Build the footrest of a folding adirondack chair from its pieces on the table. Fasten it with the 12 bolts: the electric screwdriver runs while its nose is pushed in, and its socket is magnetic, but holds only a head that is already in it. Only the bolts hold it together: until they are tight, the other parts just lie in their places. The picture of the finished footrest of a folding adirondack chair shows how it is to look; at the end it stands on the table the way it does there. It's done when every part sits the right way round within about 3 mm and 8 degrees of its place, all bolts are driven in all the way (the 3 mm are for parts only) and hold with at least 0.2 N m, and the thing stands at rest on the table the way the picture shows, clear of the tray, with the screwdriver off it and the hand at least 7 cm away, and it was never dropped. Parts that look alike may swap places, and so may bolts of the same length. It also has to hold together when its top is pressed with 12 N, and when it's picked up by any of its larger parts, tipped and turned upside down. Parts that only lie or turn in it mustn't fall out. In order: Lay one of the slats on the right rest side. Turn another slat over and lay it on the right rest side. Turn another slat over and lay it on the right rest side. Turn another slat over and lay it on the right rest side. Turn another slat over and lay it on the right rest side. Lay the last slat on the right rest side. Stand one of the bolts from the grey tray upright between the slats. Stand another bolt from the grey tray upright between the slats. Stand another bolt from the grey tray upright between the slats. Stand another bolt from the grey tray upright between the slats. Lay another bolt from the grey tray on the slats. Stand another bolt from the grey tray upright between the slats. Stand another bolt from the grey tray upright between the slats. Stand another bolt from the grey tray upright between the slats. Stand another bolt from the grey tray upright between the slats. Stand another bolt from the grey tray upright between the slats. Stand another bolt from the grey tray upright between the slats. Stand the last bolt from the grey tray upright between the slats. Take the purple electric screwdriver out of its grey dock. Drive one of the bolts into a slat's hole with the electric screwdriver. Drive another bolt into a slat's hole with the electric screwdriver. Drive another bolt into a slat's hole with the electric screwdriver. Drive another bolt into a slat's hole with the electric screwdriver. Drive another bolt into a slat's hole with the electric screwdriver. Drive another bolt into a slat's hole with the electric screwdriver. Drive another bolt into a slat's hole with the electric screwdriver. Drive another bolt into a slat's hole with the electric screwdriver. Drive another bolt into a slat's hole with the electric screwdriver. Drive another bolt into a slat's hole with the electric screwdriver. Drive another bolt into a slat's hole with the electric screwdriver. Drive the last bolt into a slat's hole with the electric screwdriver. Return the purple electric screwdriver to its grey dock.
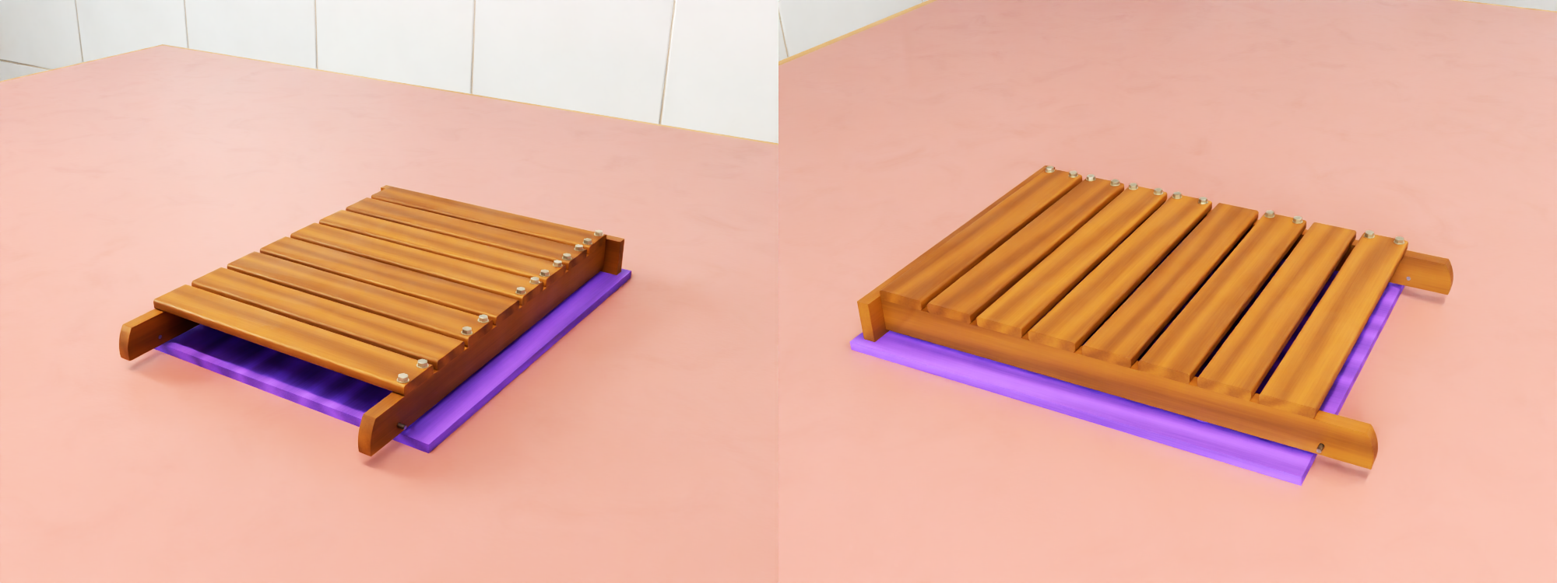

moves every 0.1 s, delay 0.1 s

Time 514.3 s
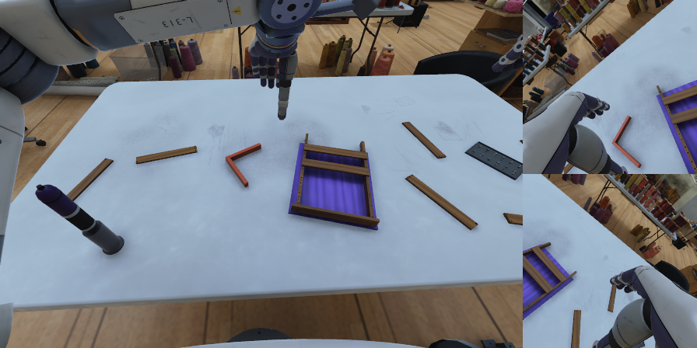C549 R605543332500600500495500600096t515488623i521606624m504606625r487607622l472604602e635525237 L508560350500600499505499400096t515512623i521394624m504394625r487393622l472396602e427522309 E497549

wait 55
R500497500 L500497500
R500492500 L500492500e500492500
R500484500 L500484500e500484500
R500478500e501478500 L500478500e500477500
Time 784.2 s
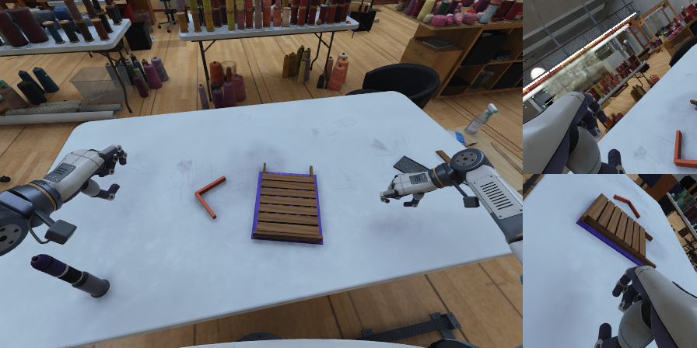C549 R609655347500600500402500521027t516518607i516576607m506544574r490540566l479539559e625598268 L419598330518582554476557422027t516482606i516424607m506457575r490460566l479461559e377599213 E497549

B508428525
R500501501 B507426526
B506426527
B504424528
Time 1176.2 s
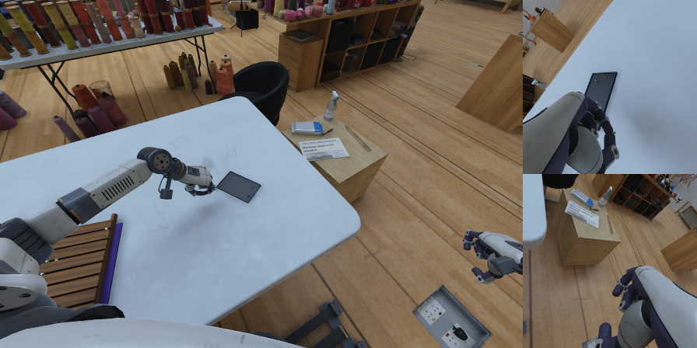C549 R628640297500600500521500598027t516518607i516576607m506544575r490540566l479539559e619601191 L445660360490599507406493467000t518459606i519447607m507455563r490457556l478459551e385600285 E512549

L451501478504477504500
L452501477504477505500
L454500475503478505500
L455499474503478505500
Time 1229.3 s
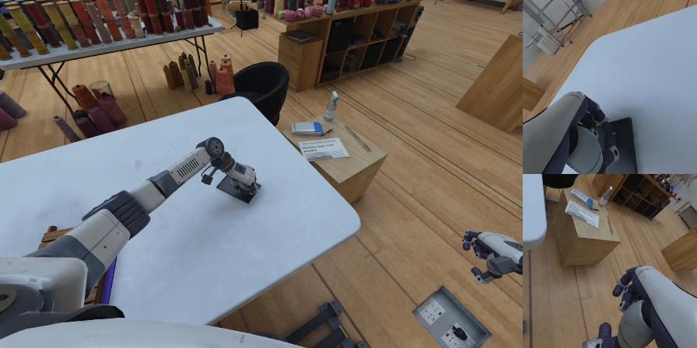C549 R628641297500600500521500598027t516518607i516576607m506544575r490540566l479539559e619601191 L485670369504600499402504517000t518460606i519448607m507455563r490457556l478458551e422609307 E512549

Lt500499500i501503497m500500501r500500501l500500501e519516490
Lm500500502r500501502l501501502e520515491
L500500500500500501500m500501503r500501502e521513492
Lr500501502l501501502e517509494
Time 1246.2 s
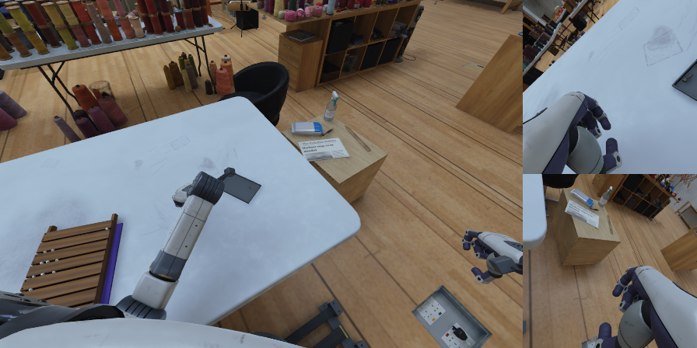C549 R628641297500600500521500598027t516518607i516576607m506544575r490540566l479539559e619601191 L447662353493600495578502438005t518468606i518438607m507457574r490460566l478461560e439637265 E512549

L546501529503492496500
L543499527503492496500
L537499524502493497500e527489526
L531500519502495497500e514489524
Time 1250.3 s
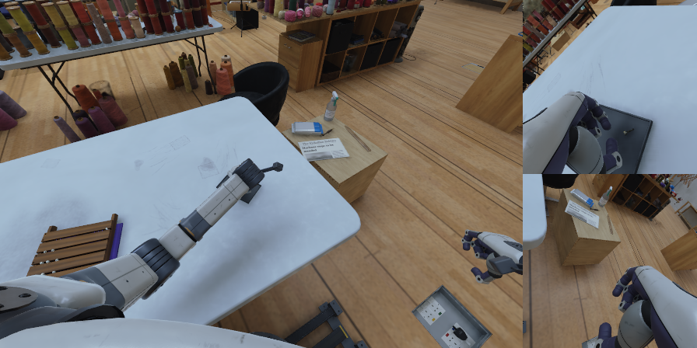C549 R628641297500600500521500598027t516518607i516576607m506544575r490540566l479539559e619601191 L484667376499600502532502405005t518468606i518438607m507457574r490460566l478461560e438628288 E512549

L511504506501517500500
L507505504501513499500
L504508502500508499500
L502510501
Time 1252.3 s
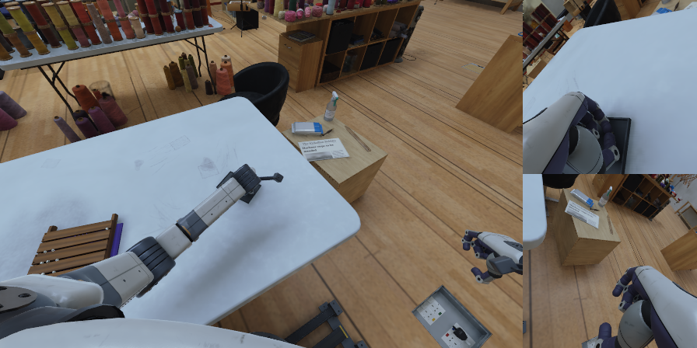C549 R628641297500600500521500598027t516518607i516576607m506544575r490540566l479539559e619601191 L489674378500600504509503400000t518460604i519446606m507457564r491459558l479459552e435627289 E512549

Lr499499499l500499499
Lt501496498i501504498m500499499
Lr499499499
L500502500r500498499
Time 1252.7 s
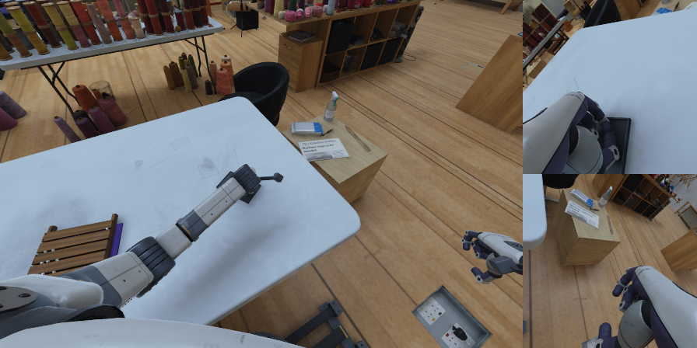C549 R628641297500600500521500598027t516518607i516576607m506544575r490540566l479539559e619601191 L489674378500600503509503400000t518459605i519446606m507455563r490458556l478458551e435627289 E512549

L500499500
L500496500
L500493500
L500491500
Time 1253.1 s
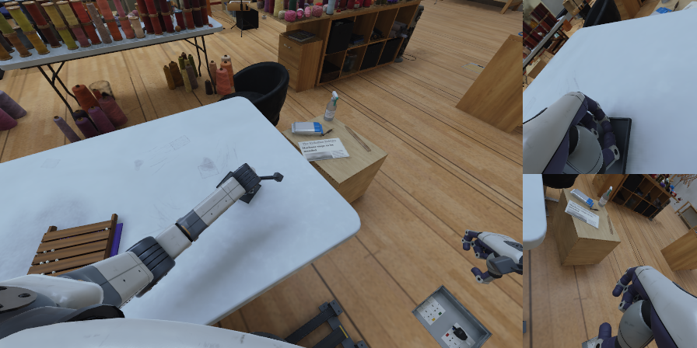C549 R628641297500600500521500598027t516518607i516576607m506544575r490540566l479539559e619601191 L489673378500600503509503400000t518459605i519446606m507455563r490457556l478458551e435627289 E512549

L500493500
L499495500
hold
Lt500496499
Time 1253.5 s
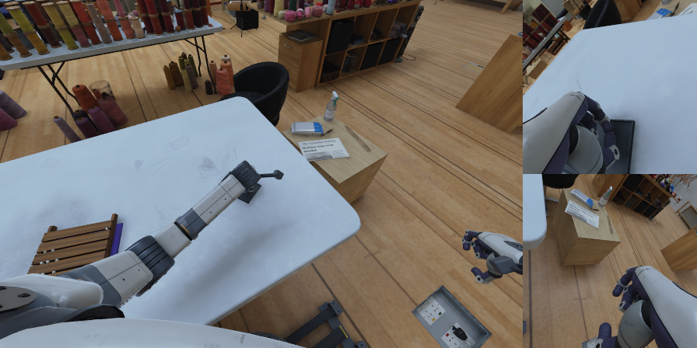C549 R628641297500600500521500598027t516518607i516576607m506544575r490540566l479539559e619601191 L488670378500600503509503400000t518459605i519446606m507455563r490457556l478458551e435626289 E512549

hold
hold
hold
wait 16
Li501505497
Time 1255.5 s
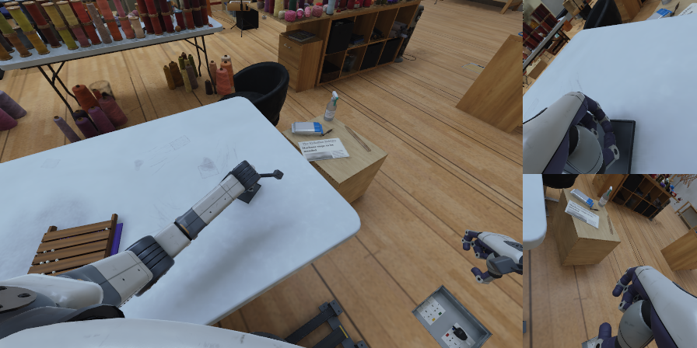C549 R628641297500600500521500598027t516518607i516576607m506544575r490540566l479539559e619601191 L488670378500600503509503400000t518459605i519446607m507455563r490457556l478458551e435626289 E512549

hold
hold
hold
hold
hold
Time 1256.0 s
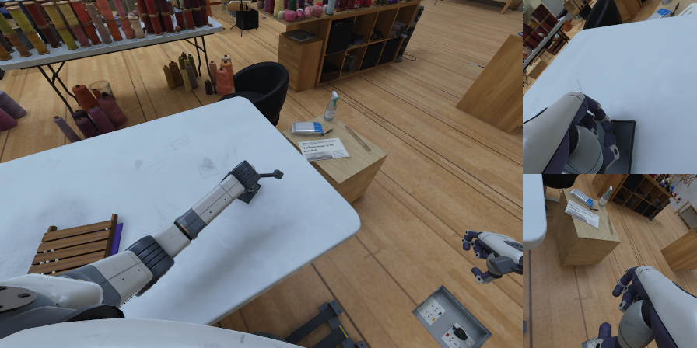C549 R628641297500600500521500598027t516518607i516576607m506544575r490540566l479539559e619601191 L488670378500600503509503400000t518459605i520446607m507455563r490457556l478458551e435626289 E512549

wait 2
L500498500
L500491500e497497504
L500483500
L499475496500499501500
L497469490499499503500
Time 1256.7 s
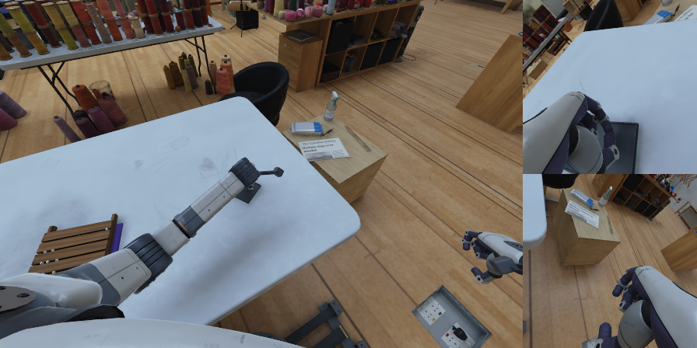C549 R628641297500600500521500598027t516518607i516576607m506544575r490540566l479539559e619601191 L488665377500600503509503400000t518459605i520446607m507455563r490457556l478458551e433626290 E512549

L494463481498498506500
L492460473498497509500
L489461468497496511500
L485464466497496511500
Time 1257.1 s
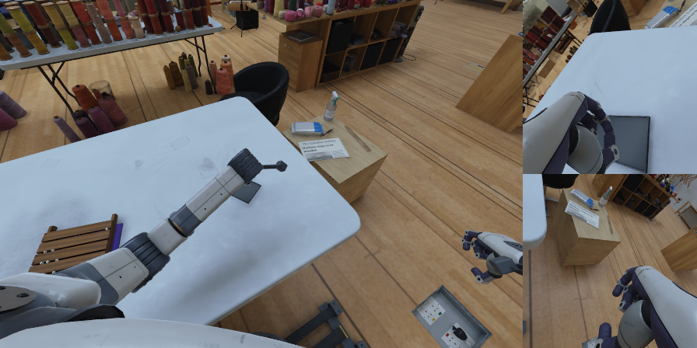C549 R628641297500600500521500598027t516518607i516576607m506544575r490540566l479539559e619601191 L485650368489599501512502401000t518459605i520446607m507455563r490457556l478458551e432625291 E512549

L479469467497497510500e487497501
L474476466497497508500t501497499
L467484468497497507500
L461490470498498506500
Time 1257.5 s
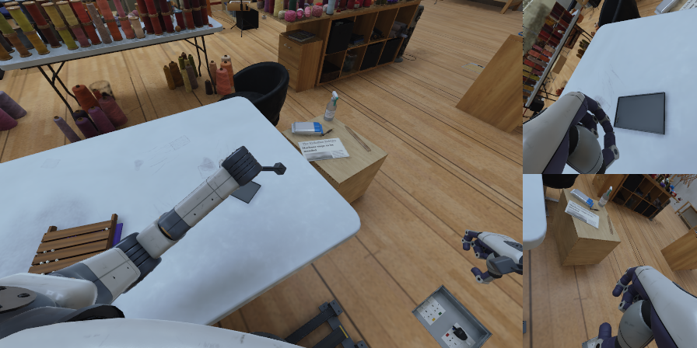C549 R628641297500600500521500598027t516518607i516576607m506544575r490540566l479539559e619601191 L475639355479598497516501401000t518459605i520446607m507455563r490457556l478458551e425625289 E512549

L455496473498499505500
L453501474498499504500
L451504475498498504500
L450504475e454489471
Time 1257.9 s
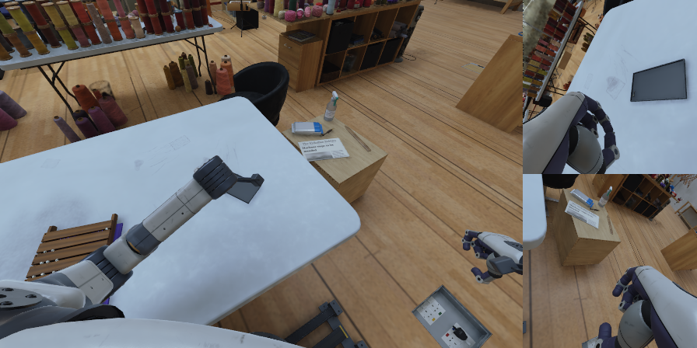C549 R628641297500600500521500598027t516518607i516576607m506544575r490540566l479539559e619601191 L459639345474596495518500402000t518459605i520446607m507455563r490457556l478458551e414624282 E512549

L451504475499499503500
L451503474499499504500t500496498i500506496
L452503474499499504500
L451503475499498503500
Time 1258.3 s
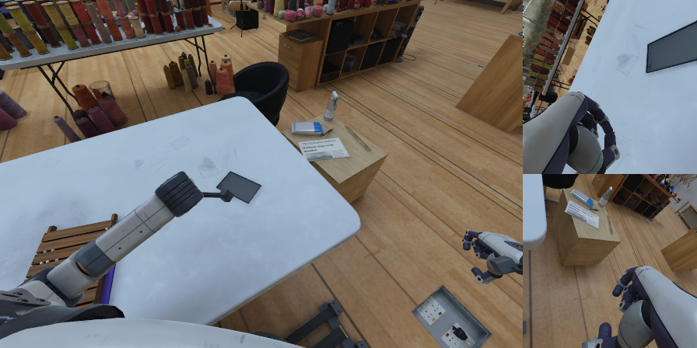C549 R628641297500600500521500598027t516518607i516576607m506544575r490540566l479539559e619601191 L440640335469595494519500402000t518459606i519447607m507455563r490457556l478458551e396619270 E512549

L450504475499498503500
L449504475499499503500e456457462
L449504475499499504500
L450504475499499504500
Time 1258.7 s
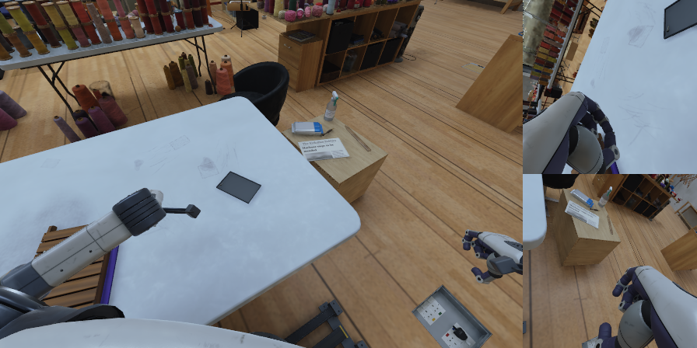C549 R628641297500600500521500598027t516518607i516576607m506544575r490540566l479539559e619601191 L417641324465593492521500402000t518459606i519447607m507455563r490457556l478458551e374601251 E512549

L451504475499499504500
L452504475499499503500
L451504474499499503500e500481439
L450503474499498503500e517502429
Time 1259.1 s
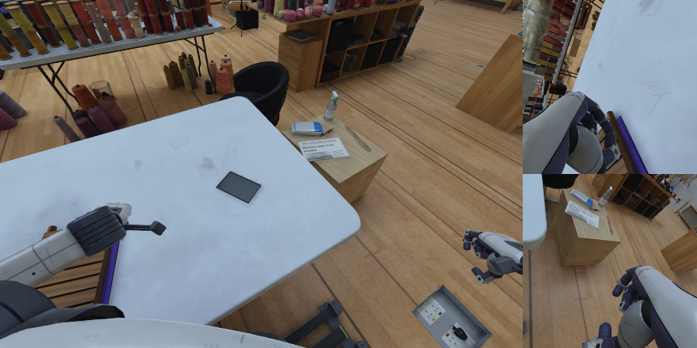C549 R628641297500600500521500598027t516518607i516576607m506544575r490540566l479539559e619601191 L398643314462592491522499403000t518459606i519447607m507455563r490457556l478458551e368587231 E512549

L451505474499498504500e530515428
L452508474e537519435
L453512474500500503500e540520444
L454515474500499502500e541520453
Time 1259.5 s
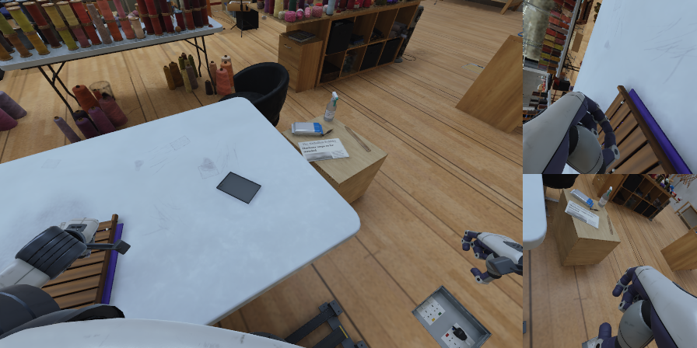C549 R628641297500600500521500598027t516518607i516576607m506544575r490540566l479539559e619601191 L381645305459591489524499403000t518459606i519447607m507455563r490457556l478458551e377591211 E512549

L455518474500499502500e542519462
L457521474i501505497e540518471
L459523474e535517479
L463521477e528515486
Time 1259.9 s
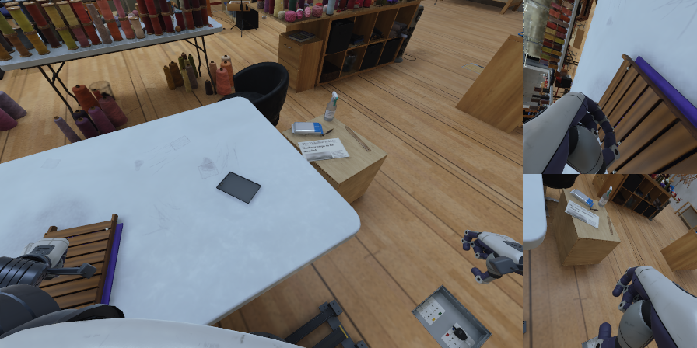C549 R628641297500600500521500598027t516518607i516576607m506544575r490540566l479539559e619601191 L362654294458590489525500403000t518459606i519447607m507455563r490457556l478458551e396600194 E512549

L471516482e521512492
L478512486e515510496
L485508490e511508498
L489505493e508506499
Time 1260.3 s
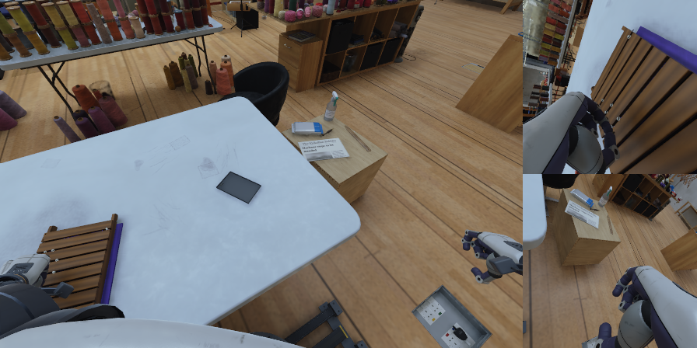C549 R628641297500600500521500598027t516518607i516576607m506544575r490540566l479539559e619601191 L352659288458590489525500403000t518459606i519447607m507455563r490457556l478458551e403604192 E512549

L494503496e507506501
L497502498e506507501
hold
hold
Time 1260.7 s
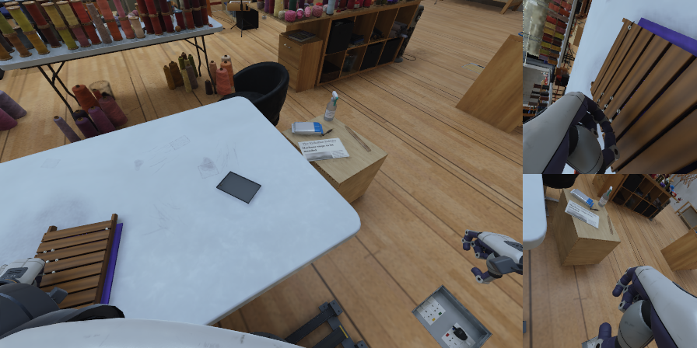C549 R628641297500600500521500598027t516518607i516576607m506544575r490540566l479539559e619601191 L350659287458590489525500403000t518459606i519447607m507455563r490457556l478458551e405606192 E512549

hold
hold
L500500500
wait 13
L499504500
L499508500
L499511500
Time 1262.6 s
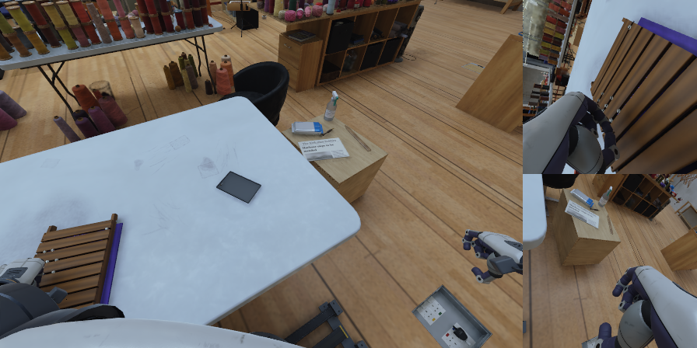C549 R628641297500600500521500598027t516518607i516576607m506544575r490540566l479539559e619601191 L350660287458590489525500403000t518459606i519447607m507455563r490457556l478458551e405606192 E512549

L499510500
L499507500
L500504500
L500502500
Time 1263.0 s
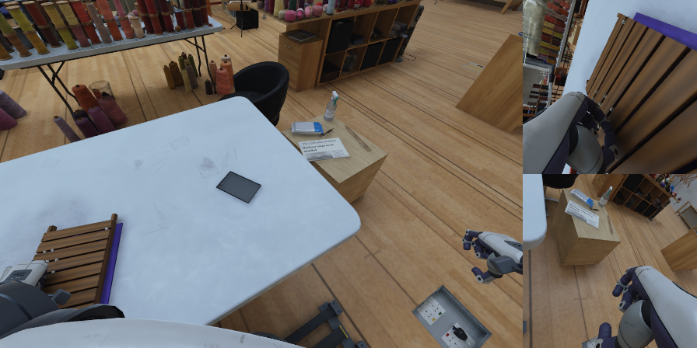C549 R628641297500600500521500598027t516518607i516576607m506544575r490540566l479539559e619601191 L350664287458590489525500403000t518459606i519447607m507455563r490457556l478458551e405607193 E512549

hold
Lt500498499i501502499
Lt500501500i500499500
Lt500503500i500497500
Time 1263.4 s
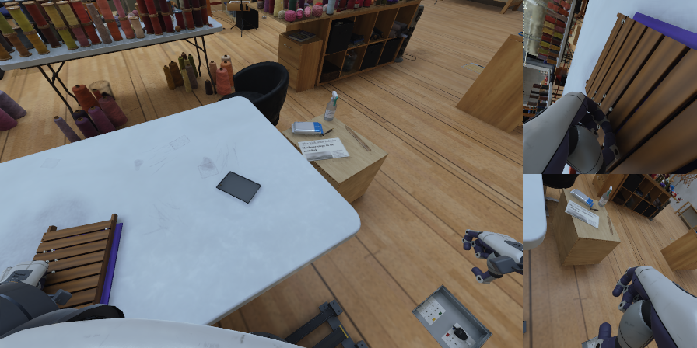C549 R628641297500600500521500598027t516518607i516576607m506544575r490540566l479539559e619601191 L349664287458590489525500403000t518459606i519447607m507455563r490457556l478458551e405608193 E512549

Lt500505500i499495500
Lt500507501i499492501m500501504r500502503l500501503
Lt499508501i498492502m500502507r500501505l500501504
Lt500507502i499494502m500502507r500501505l500501504
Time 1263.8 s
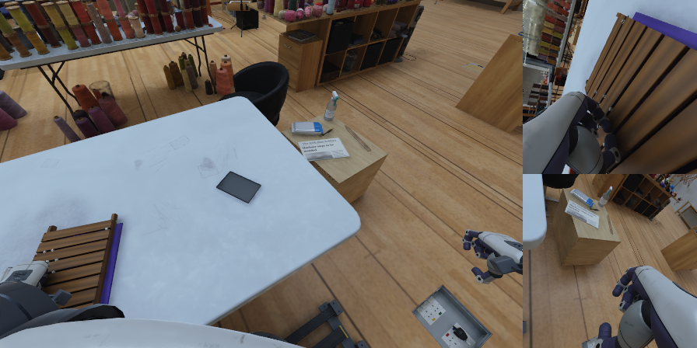C549 R628641297500600500521500598027t516518607i516576607m506544575r490540566l479539559e619601191 L350664287458590489525500403000t518463605i519443606m507455564r490457556l478459552e405607193 E512549

Lt500505502i499495502m499500506r500501506l500501504
Lt500503501m499499505r500501505l500501504
Lm500500502r500501504
Lm500500502l500501502
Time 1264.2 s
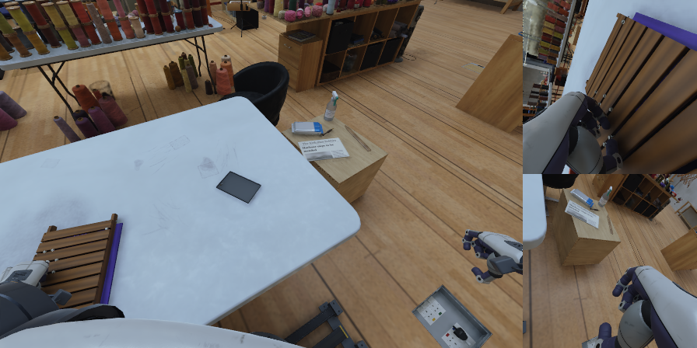C549 R628641297500600500521500598027t516518607i516576607m506544575r490540566l479539559e619601191 L350664287458590489525500403007t517469606i518437607m506457572r490459564l478460557e405607193 E512549

Lt500501501i499499502
Lt500500501i499500502
hold
Lt500499500
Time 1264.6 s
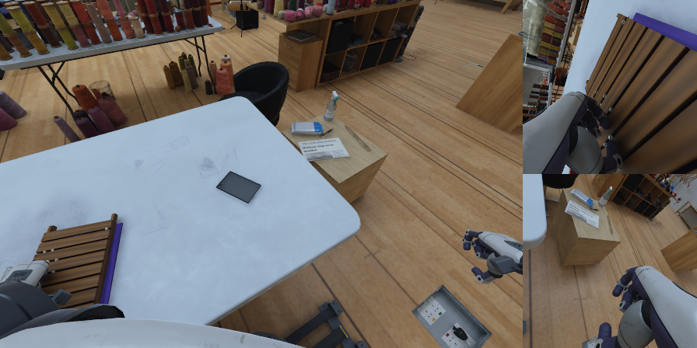C549 R628641297500600500521500598027t516518607i516576607m506544575r490540566l479539559e619601191 L350664287458590489525500403008t517470607i518437608m506457574r490459566l478461559e405607193 E512549

Lt500498500i500500501
hold
Li500501501
Lt500499499
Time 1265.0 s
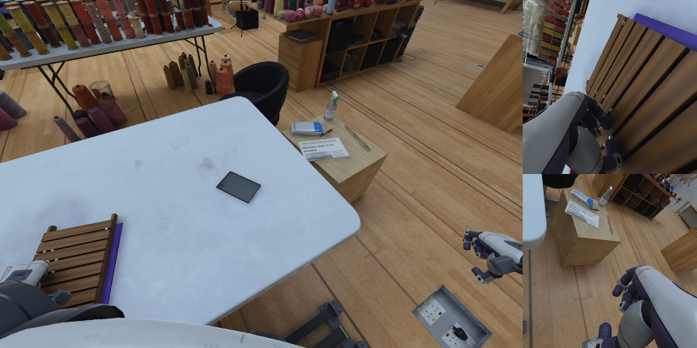C549 R628641297500600500521500598027t516518607i516576607m506544575r490540566l479539559e619601191 L350663287458590489525500403006t517469607i518438608m506457574r490459566l478461559e405607193 E512549

Lt500499499
Li500501500
hold
hold
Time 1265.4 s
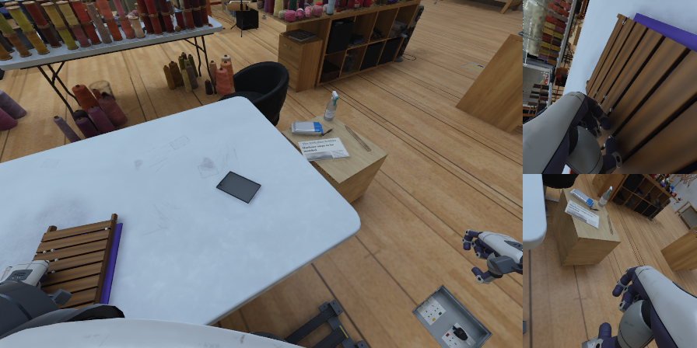C549 R628641297500600500521500598027t516518607i516576607m506544575r490540566l479539559e619601191 L350663287458590490525500403005t517467606i518438608m506457574r490459566l478461559e405607193 E512549

hold
hold
hold
hold
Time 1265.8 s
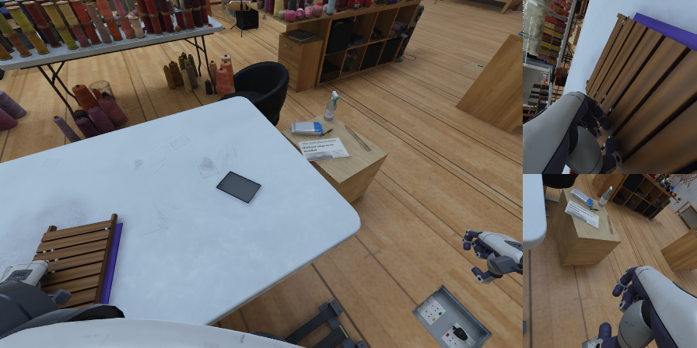C549 R628641297500600500521500598027t516518607i516576607m506544575r490540566l479539559e619601191 L350664287458590489525500403005t517467606i518438608m506457574r490459566l478461559e405607193 E512549

hold
Li500501500
hold
hold
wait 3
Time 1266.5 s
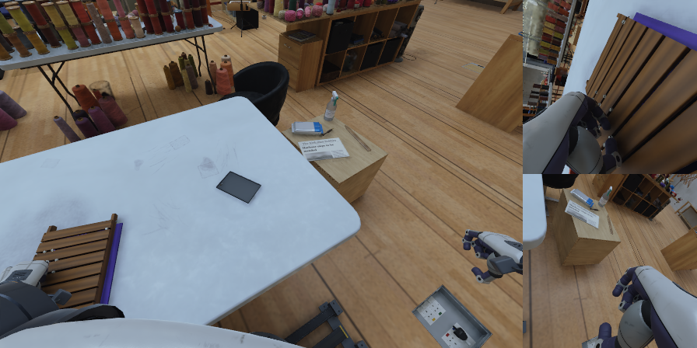C549 R628641297500600500521500598027t516518607i516576607m506544575r490540566l479539559e619601191 L350664287458590489525500403005t517467606i518439608m506457574r490459566l478461559e405607193 E512549

hold
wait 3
Li500501501
hold
hold
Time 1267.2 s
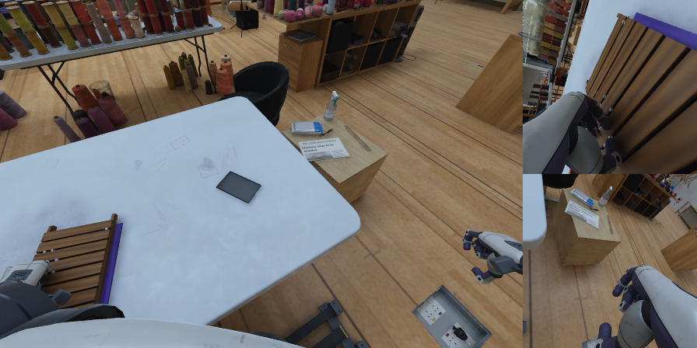C549 R628641297500600500521500598027t516518607i516576607m506544575r490540566l479539559e619601191 L350664287458590489525500403004t517467606i518439608m506457574r490459566l478461559e405607193 E512549

hold
Li500501500
hold
hold
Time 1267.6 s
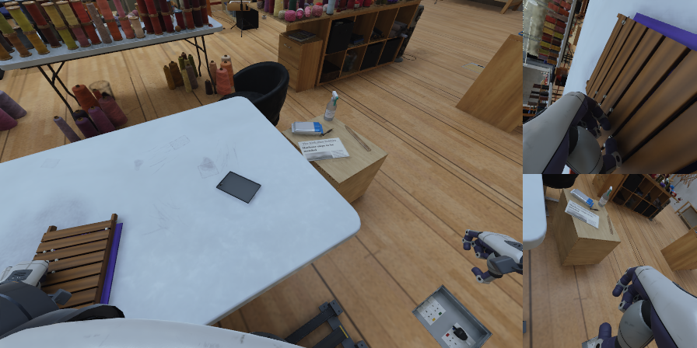C549 R628641297500600500521500598027t516518607i516576607m506544575r490540566l479539559e619601191 L350664287458590489525500403004t517467606i518439608m506457574r490459566l478461559e405607193 E512549

hold
hold
hold
hold
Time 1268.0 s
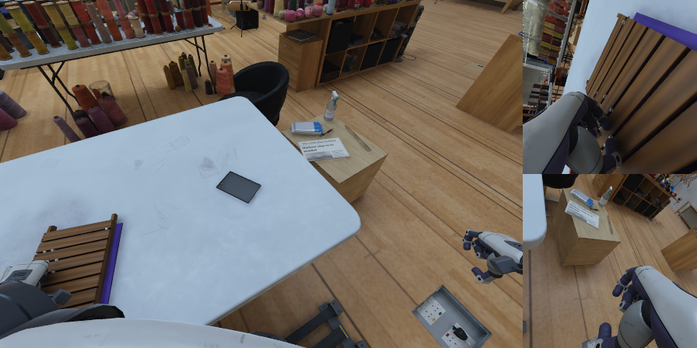C549 R628641297500600500521500598027t516518607i516576607m506544575r490540566l479539559e619601191 L350664287458590489525500403004t517467606i518439608m506457574r490459566l478461559e405607193 E512549

hold
hold
hold
hold
hold
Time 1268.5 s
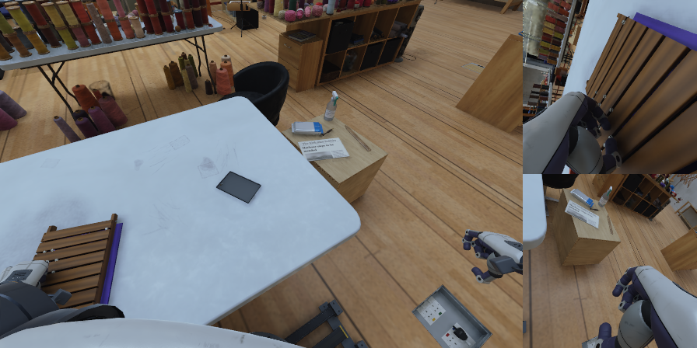C549 R628641297500600500521500598027t516518607i516576607m506544575r490540566l479539559e619601191 L350664287458590489525500403004t517467606i518439608m506457574r490459566l478461559e405607193 E512549

hold
hold
hold
hold
hold
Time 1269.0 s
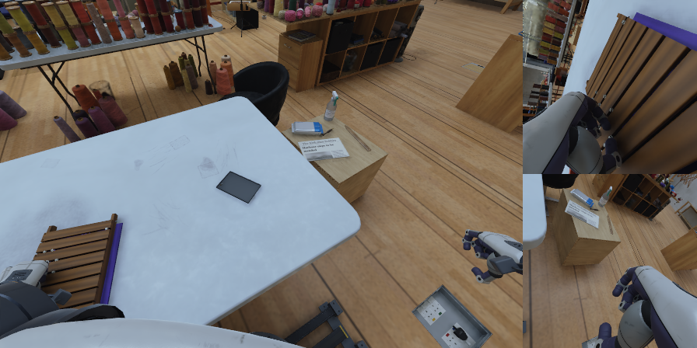C549 R628641297500600500521500598027t516518607i516576607m506544575r490540566l479539559e619601191 L350664287458590489525500403004t517467606i518439608m506457574r490459566l478461559e405607193 E512549

hold
hold
hold
hold
Li500500501
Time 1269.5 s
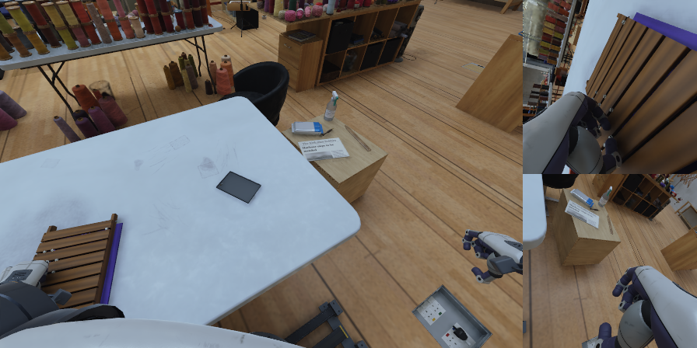C549 R628641297500600500521500598027t516518607i516576607m506544575r490540566l479539559e619601191 L350664287458590489525500403004t517467606i518439608m506457574r490459566l478461559e405607193 E512549

hold
hold
L500502499
Lt500503500i499497500
L500499499
